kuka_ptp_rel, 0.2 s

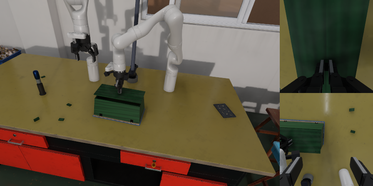R joints -3 22 -38 69 13 94 148, 473 -172 391, 0 0 -100, 0 -100 0, 85. L joints 15 38 -43 86 27 67 30, 432 9 191, -1 0 -100, -100 6 1, 7. Camera 1310 262 809, -81 -11 -58, -17 98 5

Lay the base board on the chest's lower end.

L: PTP_REL {A1 0.22, A2 0.48, A3 0.39, A4 0.80, A5 0.43, A6 -1.38, A7 -0.57}
L: GRIP(0.0)
